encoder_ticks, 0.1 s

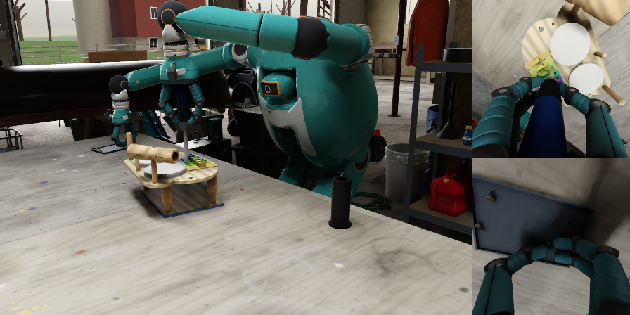R joints 42 79 -25 85 -100 83 -16, 468 -506 5, 0 0 -100, -89 -46 0, 7, tips 0 -12 130, 12 11 131, -12 11 131. L joints 108 47 -64 73 -88 102 4, 584 136 205, -5 0 -100, 70 -72 -4, 17, tips 0 18 145, 12 -18 146, -12 -15 147. Torso joints 416. Base. Camera 1105 1008 383, -59 -76 -26, -79 62 -3
2524,2949,1768,3017,910,2992,1870,7,0,-12,130,12,11,131,-12,11,131,3275,2586,1320,2874,1051,3211,2091,17,0,18,145,12,-18,146,-12,-15,147,416,0,0,2048

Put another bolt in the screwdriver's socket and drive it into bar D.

2522,2949,1767,3019,909,2990,1870,7,0,-13,130,12,12,131,-12,11,131,3275,2586,1320,2874,1052,3212,2091,2,0,-9,131,12,9,133,-12,0,141,416,0,0,2048
